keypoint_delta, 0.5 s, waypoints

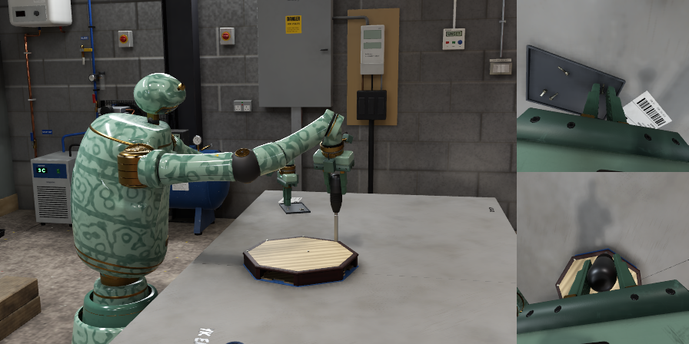R 227 411 1811, 13 96 24, 89 0 -46, 36. L 103 596 2409, 0 100 0, -29 0 96, 13. Base. Camera 1373, 0 19 98, 100 2 0

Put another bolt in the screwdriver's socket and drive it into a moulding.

R501507500507499495489500504 L493502497 B500500500
